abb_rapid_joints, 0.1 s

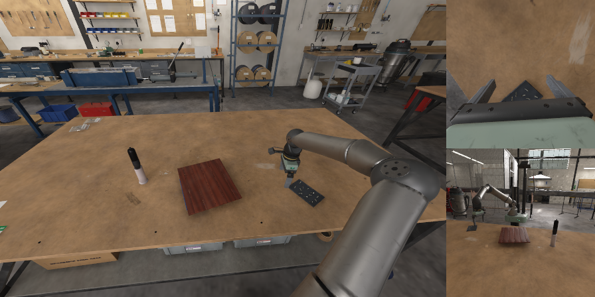R joints 60 54 62 89 -50 69 -67, 569 -210 855, 0 0 -100, 98 -18 0, 110. Torso joints 428. Base. Camera 19 142 1454, 80 -7 -60, -9 -100 0
MoveAbsJ [59.9,53.8,62.4,89.5,-49.9,68.6,-67.1], vmax, fine, tool0;
g_MoveTo 110.0;
Set_torso [428.0];
Set_base [0.0,0.0,0.0];

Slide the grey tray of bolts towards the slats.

MoveAbsJ [62.1,52.3,58.9,88.1,-47.3,67.5,-55.4], vmax, fine, tool0;
Set_torso [428.9];
